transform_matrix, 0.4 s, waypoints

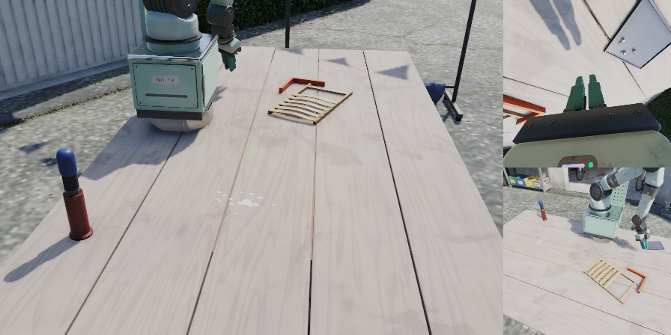R 97 348 67, 6 41 -91, -85 50 17, 11. Camera 402 -1425 634, -11 87 -48, 99 13 0
matrix: -0.525 -0.848 0.064 0.097 -0.761 0.502 0.411 0.348 -0.381 0.167 -0.909 0.067; gripper: 0.011

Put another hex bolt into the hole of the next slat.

matrix: -0.214 -0.972 0.095 0.014 -0.736 0.224 0.638 0.403 -0.642 0.067 -0.764 0.055
